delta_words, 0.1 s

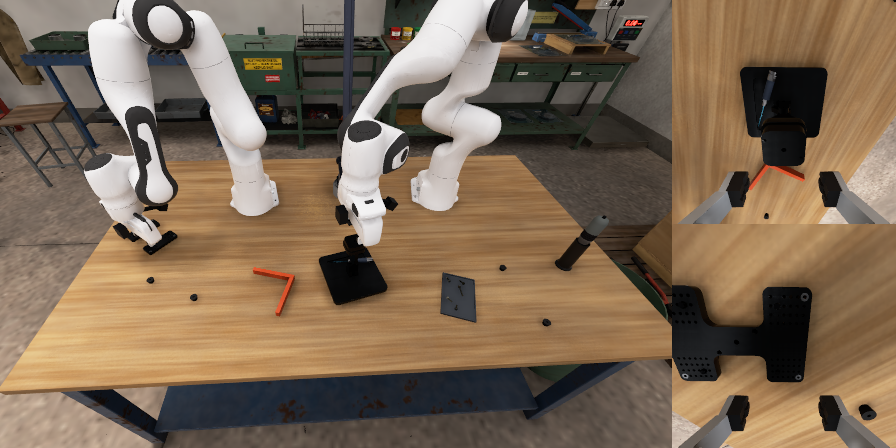R -606 710 673, 0 100 0, 84 0 -55, 59. L 60 564 571, -1 100 -1, 32 0 -95, 59. Camera 770, 1 69 72, 100 -1 0

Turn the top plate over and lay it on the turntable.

R right 0 L up 6 tipaway 0
